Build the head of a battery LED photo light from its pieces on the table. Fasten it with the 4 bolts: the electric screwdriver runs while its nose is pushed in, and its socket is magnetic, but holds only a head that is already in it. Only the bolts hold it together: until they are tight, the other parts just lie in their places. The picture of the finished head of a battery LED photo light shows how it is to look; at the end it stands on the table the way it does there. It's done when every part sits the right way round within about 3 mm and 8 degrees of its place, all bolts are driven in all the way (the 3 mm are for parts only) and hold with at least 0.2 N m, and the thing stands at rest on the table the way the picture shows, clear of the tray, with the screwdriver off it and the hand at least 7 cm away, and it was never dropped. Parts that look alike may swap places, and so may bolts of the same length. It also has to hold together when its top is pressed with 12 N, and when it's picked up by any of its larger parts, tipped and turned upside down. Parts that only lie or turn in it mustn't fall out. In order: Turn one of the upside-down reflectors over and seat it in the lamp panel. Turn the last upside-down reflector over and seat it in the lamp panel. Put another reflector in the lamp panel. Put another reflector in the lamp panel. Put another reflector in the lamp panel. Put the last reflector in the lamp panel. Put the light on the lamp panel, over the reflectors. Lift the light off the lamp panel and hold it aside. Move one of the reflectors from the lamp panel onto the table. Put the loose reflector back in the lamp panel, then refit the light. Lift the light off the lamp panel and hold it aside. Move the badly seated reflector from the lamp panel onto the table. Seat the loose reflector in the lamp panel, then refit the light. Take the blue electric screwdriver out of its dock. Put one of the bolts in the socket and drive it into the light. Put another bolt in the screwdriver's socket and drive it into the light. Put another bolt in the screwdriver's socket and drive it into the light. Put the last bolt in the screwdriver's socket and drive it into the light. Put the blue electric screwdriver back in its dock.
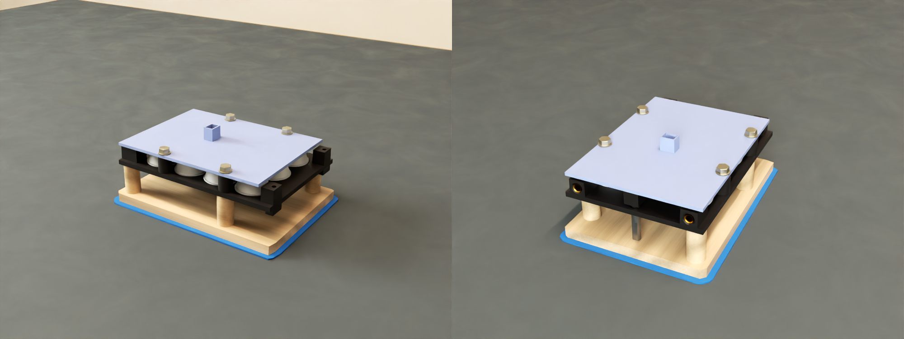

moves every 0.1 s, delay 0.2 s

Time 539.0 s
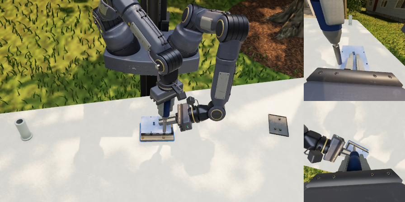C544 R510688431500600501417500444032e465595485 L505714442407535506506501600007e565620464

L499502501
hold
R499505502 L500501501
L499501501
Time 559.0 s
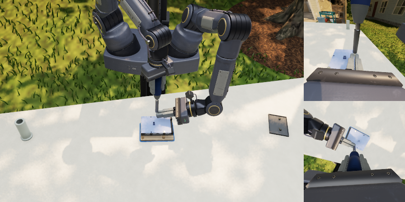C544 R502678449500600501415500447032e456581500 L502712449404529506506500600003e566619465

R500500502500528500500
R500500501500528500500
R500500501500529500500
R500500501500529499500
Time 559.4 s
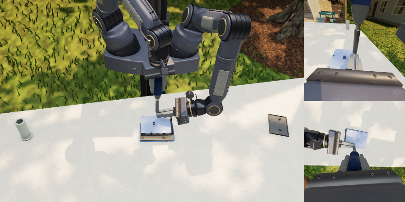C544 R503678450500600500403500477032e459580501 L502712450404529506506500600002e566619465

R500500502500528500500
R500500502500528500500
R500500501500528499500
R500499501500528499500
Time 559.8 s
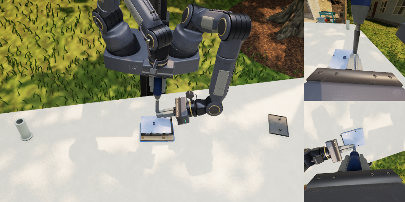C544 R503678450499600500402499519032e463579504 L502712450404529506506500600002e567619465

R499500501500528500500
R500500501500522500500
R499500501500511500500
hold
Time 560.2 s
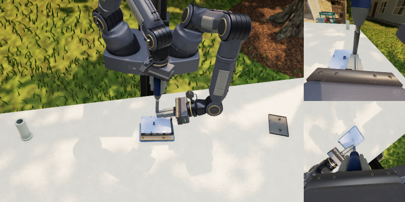C544 R503679450500600500418500557032e466579506 L502712450404529506506500600002e567619465

hold
hold
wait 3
L499499501499501500514
L499499501499501500506
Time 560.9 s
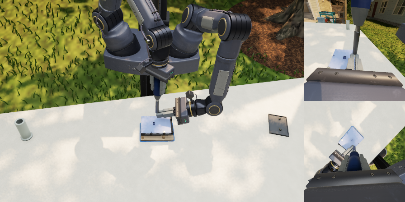C544 R503679449500600500424500565032e467579506 L502712449404529505506500600003e567619465

L500499501500500501500
hold
L500499501500500500500
hold
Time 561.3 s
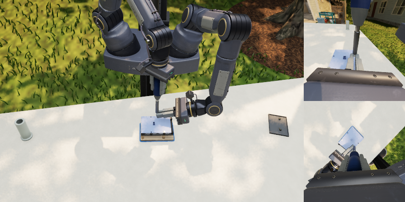C544 R503679450499600500424499565032e467579506 L502712449404528506506500600007e567619465

R500495501
R500488501
R499482501500500499500
R497480501
R492485502
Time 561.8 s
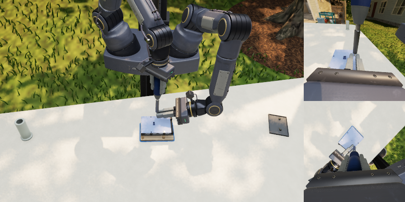C544 R503678450499600500424499565032e467579506 L502712449404528506506500600007e567619465

R485493503
R482503504
R485512505
R491517505
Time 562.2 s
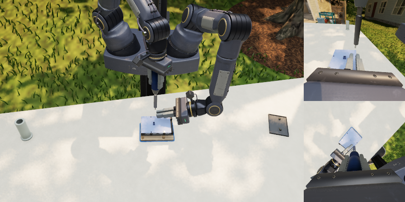C544 R500672450500600500424500565032e463576509 L502712450404528506506500600007e567619465

R497516502
R499511501
R499504501
L499499501
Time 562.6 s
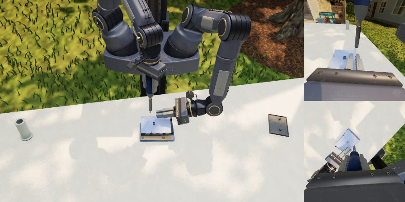C544 R496679451500600500424500565032e462577508 L502712450404528506506500600007e567619465

hold
hold
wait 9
R500502502
R501507503
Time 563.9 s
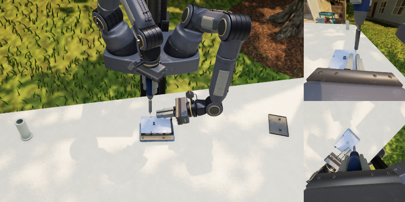C544 R495680451500600500424500565032e463577507 L502712449404528506506500600007e567619465

R501510504
R500509502
R499505501
R499502500
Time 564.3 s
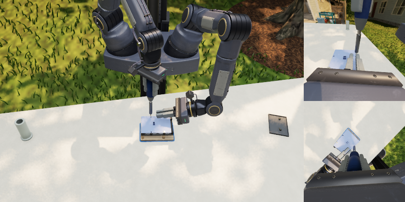C544 R496683452500600500424500565032e464578506 L502712449404528506506500600007e567619465

hold
R500499501
hold
hold
hold
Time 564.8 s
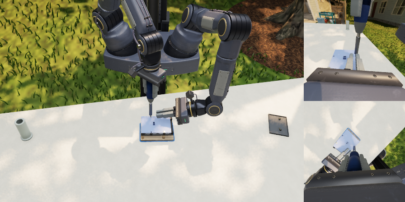C544 R496685451500600500424500565032e464579505 L502712449404528506506500600007e567619465

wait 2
R499499501
R499500501
R500500501
R501500501
R500500502
R499500503
R498499502
R497499501
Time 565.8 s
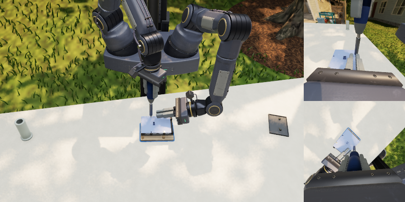C544 R496685452500600500424500565032e465579505 L502712449404528506506500600007e567619465

R497499499
R498500498
R501500499
R502500500
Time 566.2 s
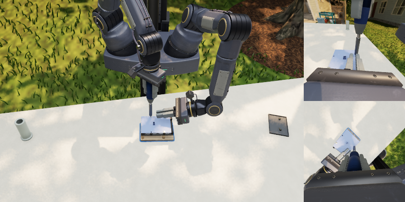C544 R496686452501600500424501565032e464579505 L502712449404528506506500600007e567619465

R502500502
R501500503
R499500503
R498499502
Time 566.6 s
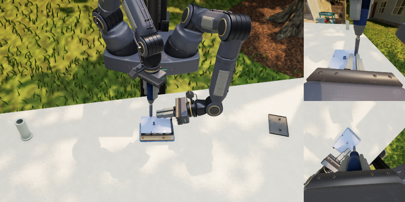C544 R496686451500600501424499565032e465579504 L502712449404528506506500600007e567619465

R498499501
hold
hold
R499499501
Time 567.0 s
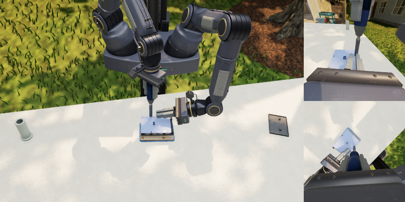C544 R496687452500600500424500565032e465579505 L502712449404528506506500600007e567619465

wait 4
R499500501
R499502501
R499504501
R499504501
hold
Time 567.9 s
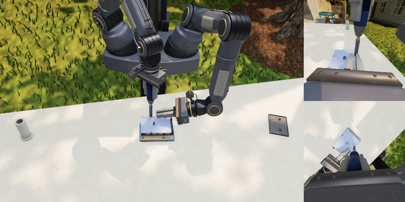C544 R496687452500600500424500565032e465579504 L502712450404528506506500600007e567619465

hold
hold
hold
hold
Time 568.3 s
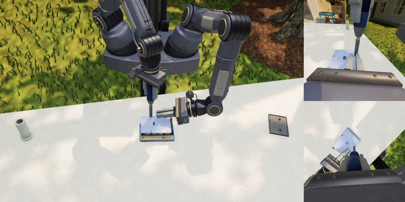C544 R496687451501600500424500565032e465579504 L502712450404528506506500600007e567619465

R499503501
R499504501 L499502501500500498500
L499507500500500495500
L499509500500500494500
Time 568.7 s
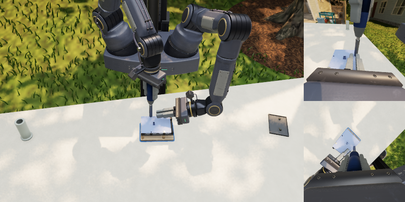C544 R496688451500600500424500565032e465580504 L502712450404528506506500600007e567619465

R499504502 L499507500499500495500
L499504500
hold
R499503501
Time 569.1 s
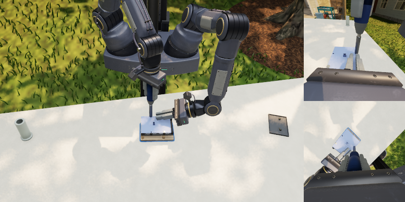C544 R496688451500600500424500565032e465580504 L502715449406535506506500600007e565619464

R499504501
hold
R499504502
hold
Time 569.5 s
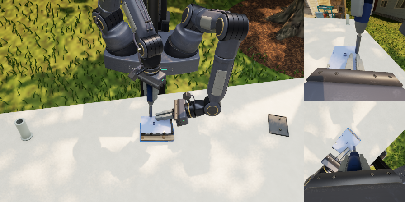C544 R496688451500600500424500565032e465580503 L502715449407535506506500600007e564619464

R499504502
L499500501
R499504501
R499504501
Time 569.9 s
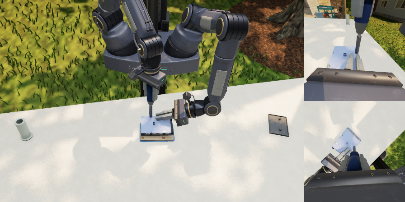C544 R496689451500600500424500565032e465580503 L502715449407535506506500600007e564619464

L500500501
R499504502
hold
R499504501
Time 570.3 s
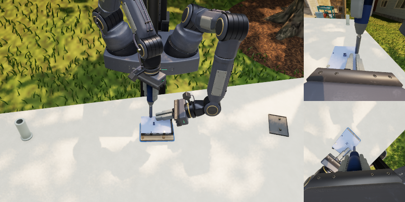C544 R496689451500600500424500565032e466580503 L502715449407535506506500600007e564619464

R499504501
hold
R499505502
hold
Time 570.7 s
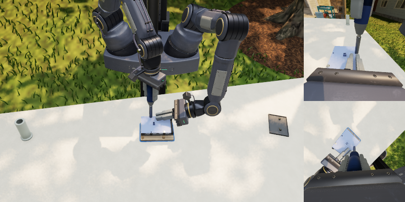C544 R496689451500600500424500565032e466580503 L502715449407535506506500600007e564619464

hold
hold
hold
hold
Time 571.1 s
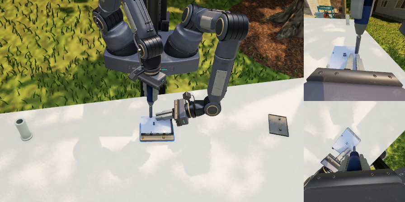C544 R496689451500600500424500565032e466580503 L502715449407535506506500600007e564619464

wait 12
R499504501
R499499502
R499494502
R499489502
R499484502
R500474502500499500500
R500466501
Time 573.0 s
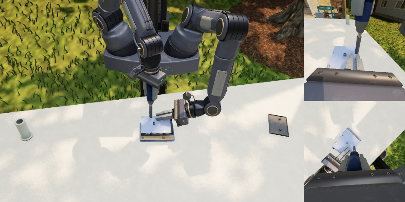C544 R496687452500600500424500565032e465579504 L502715449407535506506500600007e565619464

R502465497500499500500 L502494501
R506471492500499500500 L506486500
R513483486500498500500 L518477498
R518495481500498500500 L532473498501500500500
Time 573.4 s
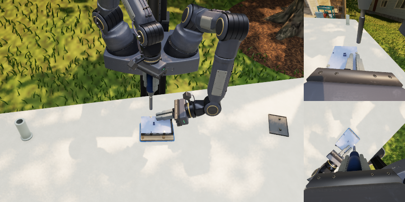C544 R496675451500600500423500564032e461576509 L502715449407535506506500600007e565618465

R516503482 L545479499506498495500e510477515
R511504487 L553490500513495489500
R504502494 L553497501516493486500
L554500501517491485500
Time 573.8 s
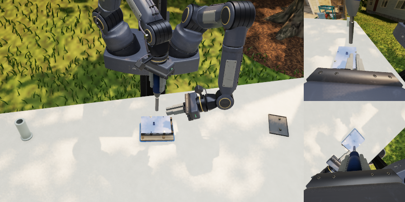C544 R503672444500600501422500562032e466579505 L515706448408538506505497600007e569609470

L553502501517490484500
L554503500517490484500e496493504
L554502500516489484500
L554501501515488484500
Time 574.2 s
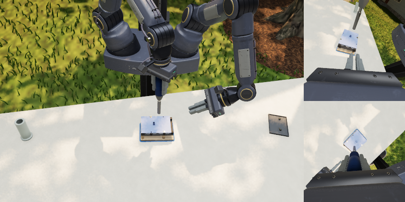C544 R504672442500600500422500562032e467581503 L538705448417555506489473596007e570602475

R500498501 L554501501514488484500
L554502501513487484500
L554502499512486484500
L556502497512485484500e498508493
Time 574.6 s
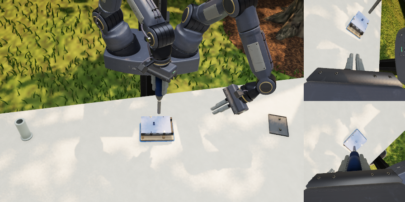C544 R504672442500600500422500562032e467581503 L562706448431572507465458583007e570600477

L555502497511485484500
L555503498510485484500
L557504500509484483500
L557504502508483483500
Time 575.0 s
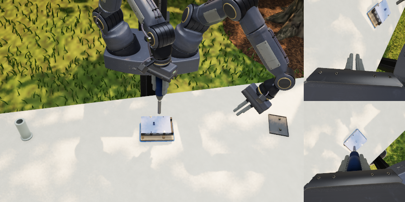C544 R504672442500600500422500562032e467581503 L586707447447585508438455565007e570603475

L556502504507483484500
L556501504506482484500
L552505503505481483500e504518491
L547511501504480482500
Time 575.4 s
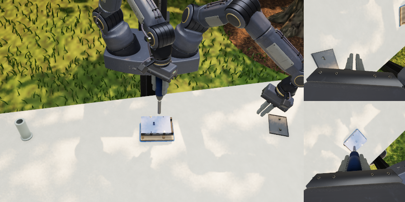C544 R504672442500600500422500562032e467581503 L611708448467594509415466541007e573608472

L537523499503480482500
L524532498502481483500
L511531499501487487500
L502522500500493493500
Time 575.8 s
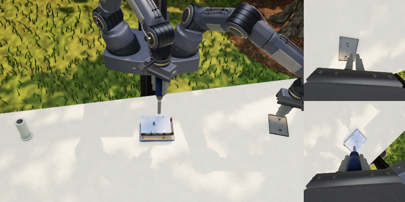C544 R504672442500600500422500562032e467580503 L631714448488599509402487512007e575617468

L499511501500497497500
hold
L498500500
hold
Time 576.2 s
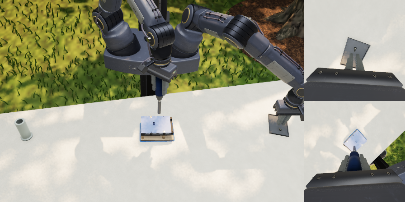C544 R504672442500600500422500562032e467580503 L634724448499600509400500499007e572623465

hold
L499499501
hold
hold
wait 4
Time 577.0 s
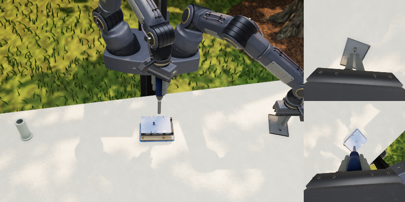C544 R504672442500600500422500562032e467580503 L634724447500600509400500499007e572623465

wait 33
L499501499500505500500
L498504497500510500500
L498507496500509500500
L499508497500505500500
L500507499
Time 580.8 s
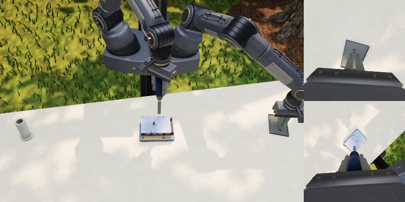C544 R504672442500600500422500562032e467580503 L634726446500600509400500508007e572624464

L500504501
hold
hold
L499499501
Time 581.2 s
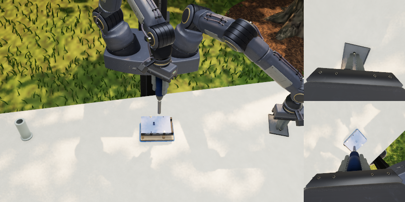C544 R504672442500600500422500562032e467580503 L634729446500600509401499510007e573626464

L499499501499500499493
hold
L499499501500500500500
hold
hold
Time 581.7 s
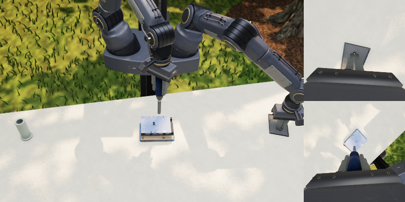C544 R504672442500600500422500562032e467580503 L634729446501600509401500510003e573626464

hold
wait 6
L499492501
L499481501500501501500
L495469501499506505500e501484506
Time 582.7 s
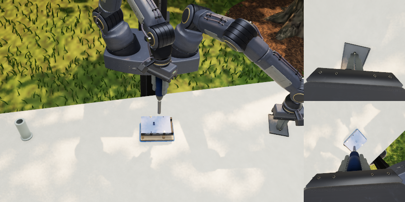C544 R504672442500600500422500562032e467580503 L634729446501600509401500510003e573626464

L489459501499513512500
L477461500498517517500
L464470499497519519500
L453481499496519519500
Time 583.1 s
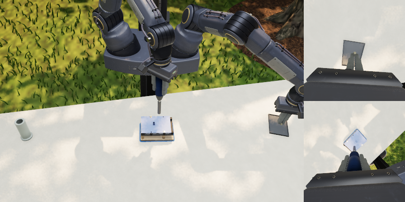C544 R504673442500600500422500562032e467581503 L632717446493599508402492520003e573619467

L445489499496518518500
L443495499495516517500
L444497499494515516500e493491502
L444497498493515517500
